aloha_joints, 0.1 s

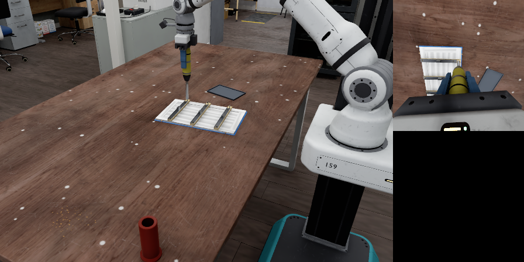R joints 104 47 68 0 66 -27, -108 -650 175, 0 0 -100, -97 -22 0, 34. Torso joints 463. Base. Camera 983 -33 603, -76 -40 -51, -46 89 0
[1.824, 0.820, 1.179, -0.005, 1.145, -0.479, 0.31, 0.463, 0.000, 0.000, 0.000]

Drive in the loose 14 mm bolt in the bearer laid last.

[1.825, 0.825, 1.180, -0.002, 1.140, -0.481, 0.00, 0.463, 0.000, 0.000, 0.000]
